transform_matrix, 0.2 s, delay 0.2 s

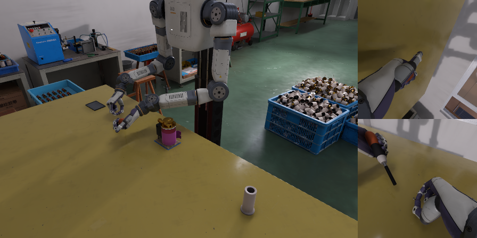R 449 -180 23, 9 43 -90, 99 5 13, 0, tips 18 42 105, 19 55 107, 6 45 63, -10 43 56, -22 42 51. L 585 4 133, 81 -52 26, -45 -27 85, 0, tips 65 -95 80, 22 -50 83, 5 -48 82, -12 -44 79, -30 -52 78. Base. Camera 1007 976 712, -57 -65 -50, -74 67 -2
right matrix: -0.103 0.990 0.092 0.449 0.903 0.054 0.426 -0.180 0.417 0.127 -0.900 0.023; gripper: 0.000; thumb: 0.018 0.042 0.105; index: 0.019 0.055 0.107; middle: 0.006 0.045 0.063; ring: -0.010 0.043 0.056; little: -0.022 0.042 0.051
left matrix: 0.375 -0.445 0.813 0.585 0.811 -0.268 -0.521 0.004 0.450 0.854 0.260 0.133; gripper: 0.000; thumb: 0.065 -0.095 0.080; index: 0.022 -0.050 0.083; middle: 0.005 -0.048 0.082; ring: -0.012 -0.044 0.079; little: -0.030 -0.052 0.078
base: 0.000 0.000 0.000

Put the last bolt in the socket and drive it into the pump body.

right matrix: 0.162 0.969 0.187 0.446 0.835 -0.235 0.498 -0.156 0.526 0.075 -0.847 0.023; thumb: 0.018 0.047 0.102; index: 0.020 0.051 0.105; little: -0.021 0.041 0.052
left matrix: 0.377 -0.441 0.815 0.585 0.811 -0.268 -0.520 0.004 0.447 0.857 0.256 0.133; index: 0.022 -0.050 0.080; middle: 0.005 -0.048 0.079; ring: -0.012 -0.045 0.076
